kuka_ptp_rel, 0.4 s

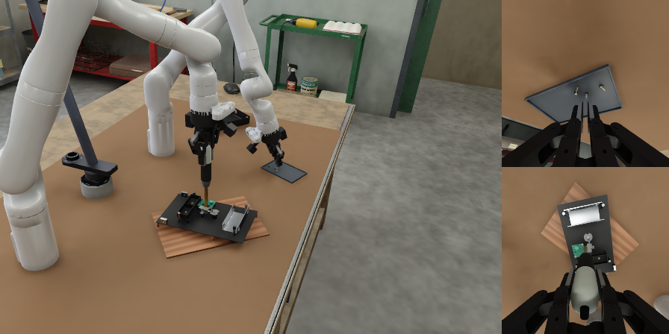R joints 39 25 -8 90 5 64 -57, 394 -1 232, 3 1 -100, -14 -99 -2, 31. L joints -12 39 -20 120 75 27 66, 514 382 44, 26 23 -94, -67 74 -1, 6. Camera 830 -972 829, -25 82 -51, 94 33 6

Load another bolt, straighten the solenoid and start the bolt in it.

R: PTP_REL {A1 0.06, A2 0.04, A3 0.03, A4 -0.02, A5 0.00, A6 -0.03, A7 -0.04}
R: GRIP(20.7)
L: GRIP(8.2)
